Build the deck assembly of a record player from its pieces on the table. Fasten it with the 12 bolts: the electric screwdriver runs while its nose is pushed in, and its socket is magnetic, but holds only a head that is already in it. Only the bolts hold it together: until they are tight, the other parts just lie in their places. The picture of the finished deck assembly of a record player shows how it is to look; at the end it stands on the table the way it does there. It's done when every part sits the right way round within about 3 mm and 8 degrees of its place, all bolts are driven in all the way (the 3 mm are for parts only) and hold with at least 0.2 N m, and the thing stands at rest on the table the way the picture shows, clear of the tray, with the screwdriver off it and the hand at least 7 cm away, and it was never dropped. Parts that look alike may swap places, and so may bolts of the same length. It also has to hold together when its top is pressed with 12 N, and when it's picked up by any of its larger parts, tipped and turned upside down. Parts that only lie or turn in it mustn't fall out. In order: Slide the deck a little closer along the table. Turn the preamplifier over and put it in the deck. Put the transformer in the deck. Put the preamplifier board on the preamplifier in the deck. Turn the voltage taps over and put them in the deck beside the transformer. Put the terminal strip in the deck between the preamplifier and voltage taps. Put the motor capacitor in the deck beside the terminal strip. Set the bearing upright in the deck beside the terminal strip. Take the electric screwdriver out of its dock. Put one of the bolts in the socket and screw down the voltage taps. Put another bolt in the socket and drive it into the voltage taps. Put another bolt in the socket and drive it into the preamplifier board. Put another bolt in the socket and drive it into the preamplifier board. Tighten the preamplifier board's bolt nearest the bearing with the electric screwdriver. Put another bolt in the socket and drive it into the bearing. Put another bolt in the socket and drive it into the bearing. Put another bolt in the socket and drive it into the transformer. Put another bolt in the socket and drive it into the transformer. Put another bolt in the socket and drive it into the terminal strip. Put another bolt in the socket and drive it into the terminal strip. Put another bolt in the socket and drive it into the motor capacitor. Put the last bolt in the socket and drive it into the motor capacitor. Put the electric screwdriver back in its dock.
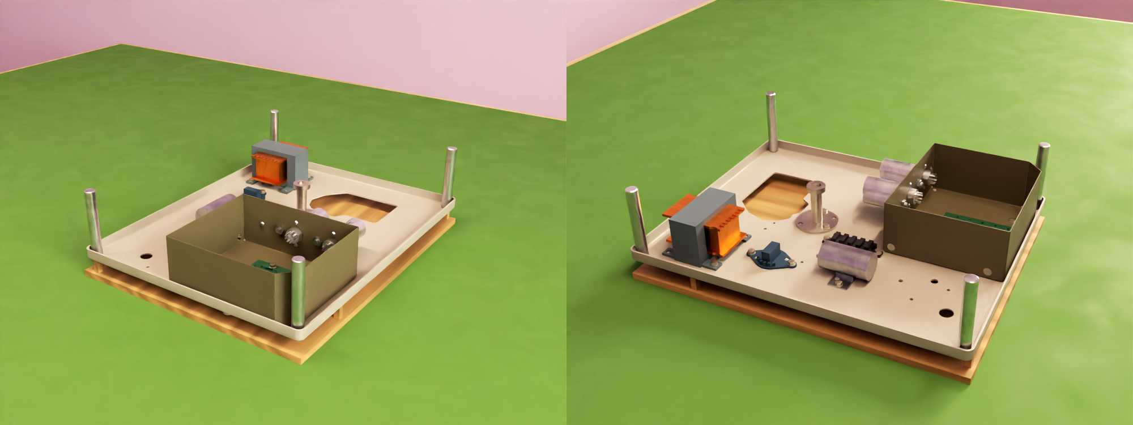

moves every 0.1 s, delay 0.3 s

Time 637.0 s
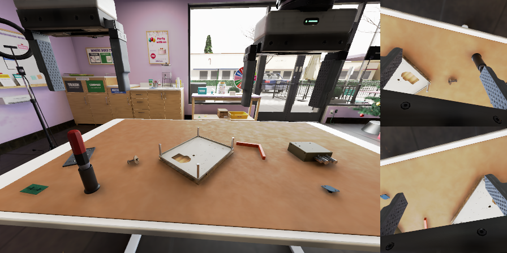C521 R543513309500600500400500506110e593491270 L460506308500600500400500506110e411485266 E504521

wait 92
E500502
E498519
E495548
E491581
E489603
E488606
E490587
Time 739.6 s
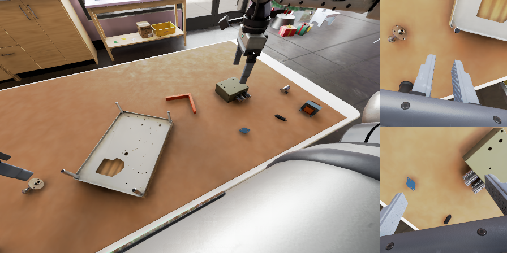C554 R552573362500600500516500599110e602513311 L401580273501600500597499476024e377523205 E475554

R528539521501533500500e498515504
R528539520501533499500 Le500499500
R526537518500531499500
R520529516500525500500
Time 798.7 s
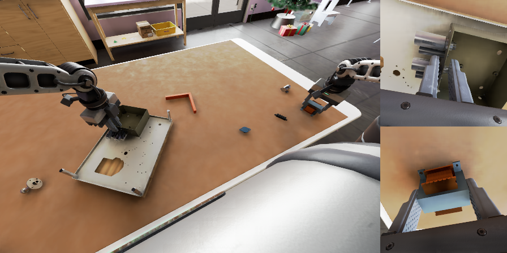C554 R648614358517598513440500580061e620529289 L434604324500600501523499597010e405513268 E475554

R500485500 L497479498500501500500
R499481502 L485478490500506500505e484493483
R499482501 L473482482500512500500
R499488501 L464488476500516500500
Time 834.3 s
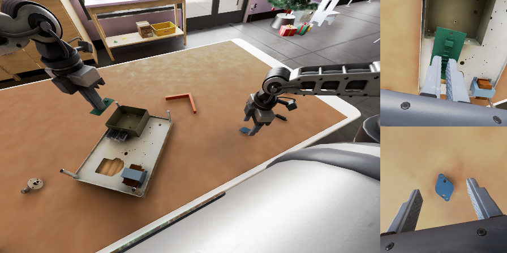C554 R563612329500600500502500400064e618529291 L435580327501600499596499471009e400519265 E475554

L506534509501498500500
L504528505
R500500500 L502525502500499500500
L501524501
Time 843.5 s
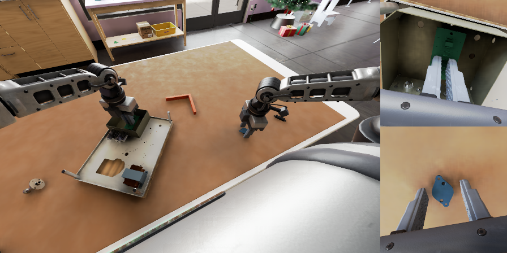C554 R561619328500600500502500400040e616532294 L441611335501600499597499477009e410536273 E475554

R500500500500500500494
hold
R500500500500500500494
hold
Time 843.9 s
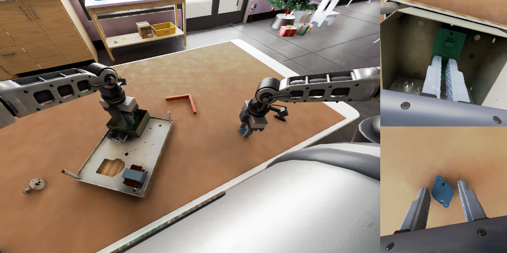C554 R561619329500600500502500400034e616532294 L441611335501600499597499477009e410536273 E475554

R500500499500500500494
hold
R500500500500500500494
hold
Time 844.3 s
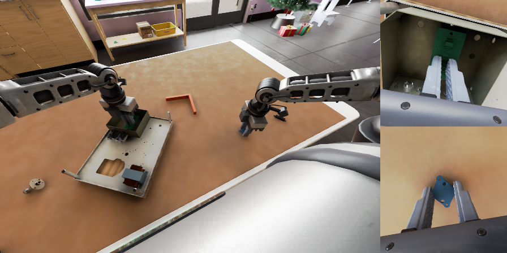C554 R561619328500600500502500400028e616532294 L441611335501600499597499477009e410536273 E475554

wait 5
L500501503
L500503505500500501500
L501503506
L501503505
L501503503
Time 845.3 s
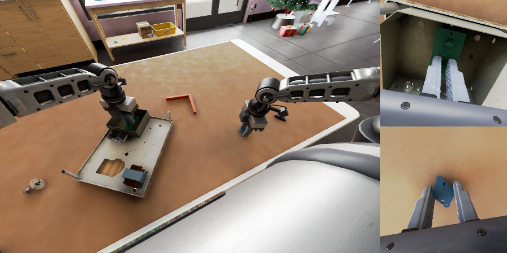C554 R561619329500600500502500400028e616532294 L441611336501600499597499477009e412536273 E475554

L500503501
L499503500
L499503500
hold
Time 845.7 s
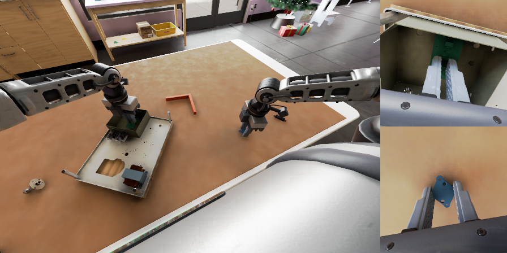C554 R561619328500600500502500400028e616532294 L441612337500600499597500477009e413537274 E475554

L500501500
hold
hold
hold
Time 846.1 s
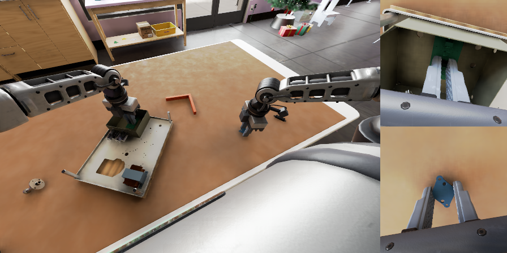C554 R561619328500600500502500400028e616532294 L441613337500600499597500477009e414538274 E475554

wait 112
L501499500
hold
hold
hold
L500501500
hold
hold
hold
hold
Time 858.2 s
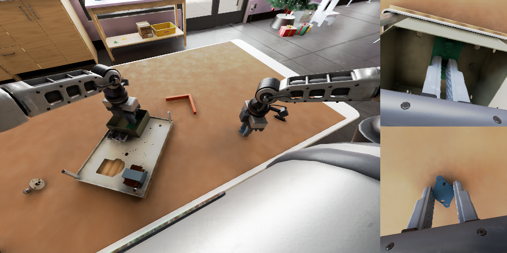C554 R561619328500600500502500400028e616532294 L441613337500600499597500477009e414538274 E475554

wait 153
L500499500
L500498499
hold
L500500499
hold
L499501500
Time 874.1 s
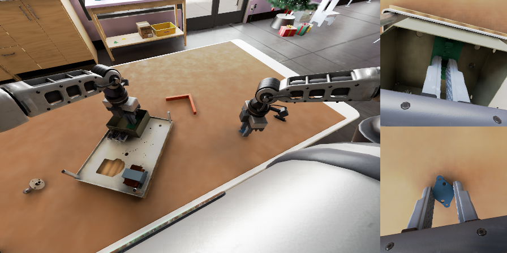C554 R561619328500600500502500400028e616532294 L441613337500600499597500477009e413537274 E475554

L499501500
L500501500
hold
hold
hold
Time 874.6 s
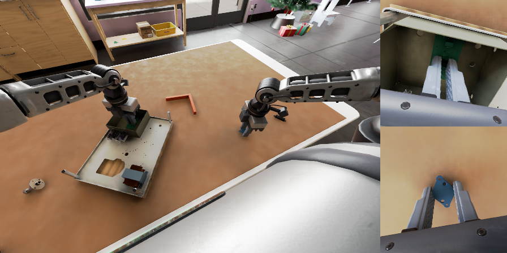C554 R561619328500600500502500400028e616532294 L441613337500600499597500477009e413538274 E475554

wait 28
L500499500
hold
L500499501
L500500501
L500501500
hold
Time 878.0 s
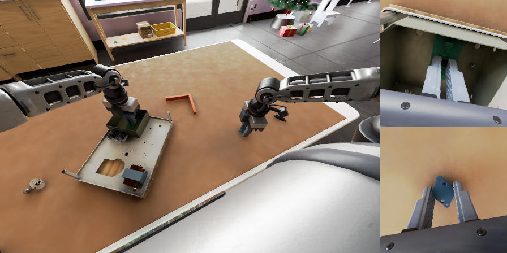C554 R561619328500600500502500400028e616532294 L441613337500600499597500477009e413537274 E475554

hold
hold
hold
hold
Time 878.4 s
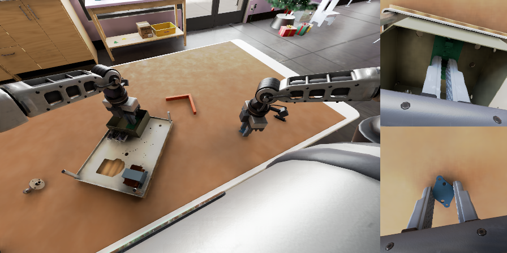C554 R561619328500600500502500400028e616532294 L441613337500600499597500477009e413538274 E475554

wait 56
R500500500500500500490 L500500500500500500510
hold
hold
hold
R500496500 L500496500
R498486500500499501500 L499486501
R492477500499499504500 L499477501
R481473499498498509500 L499471501
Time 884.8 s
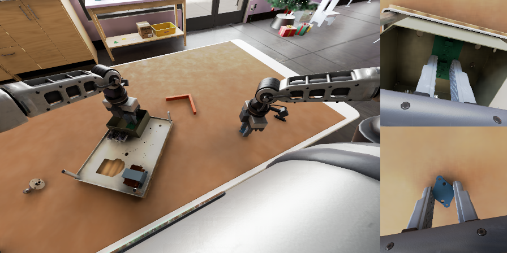C554 R561619328500600500502500400028e617532294 L441613337500600499597500477019e413537274 E475554

R471471497497497514500 L498468499500500498503
R463467496496496518500 L494466494500498493500
R458464496494496521500 L488466486501496487506
R455464496494495523500 L482464480502494482500
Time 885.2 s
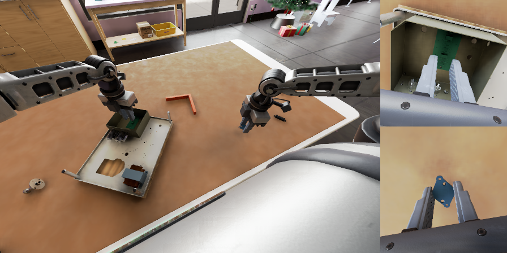C554 R554608328488599497505498400028e618529292 L441601337501600500597499477021e411531273 E475554

R455464497494495523500 L480462477502493478505
R457464497495495523500 L480461475502493477500
R459463496495496523500 L481460475502492476506
R459463494494496523500 L485457474502492474500
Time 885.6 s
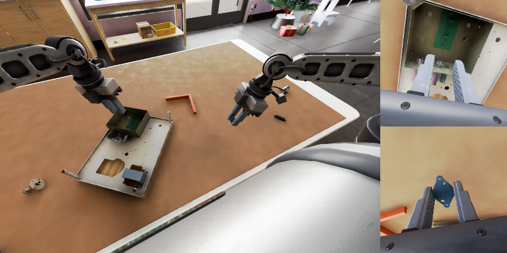C554 R536593326458590488514493401028e617529293 L434586330525597503596476484032e396528261 E475554

R457462493494495523500 L492457474502491472507
R455461494495495523500 L501461473503491471500
R456460494494496523500 L509466474503491472505
R458461494494496523500e487504517 L514470477502492474500
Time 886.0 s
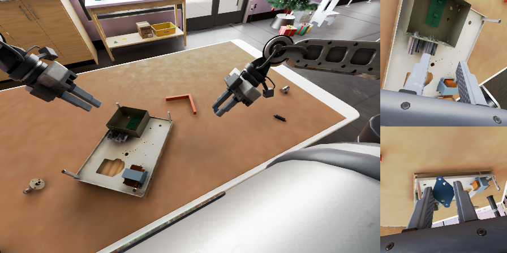C554 R520579325435573479522491403028e615530297 L428570320553584510585447492045e383529242 E475554

R460462495494495523500 L521472482502492474505
R459463496495495523500 L532471487503491471500
R459464495495496522500 L542472493503490470500
R461463495495496522500e477513521 L549474502503491472500
